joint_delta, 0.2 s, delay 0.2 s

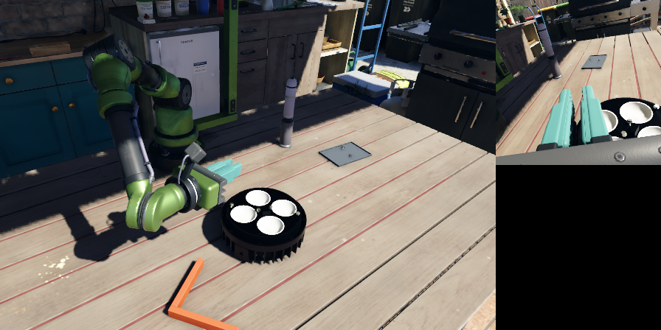R joints 53 53 33 84 -15 133 1, 366 -50 183, -28 95 -13, 96 28 -3, 12. Camera 861 -393 590, -66 51 -55, 59 80 4

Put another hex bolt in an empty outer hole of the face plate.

R415452545413405590602500
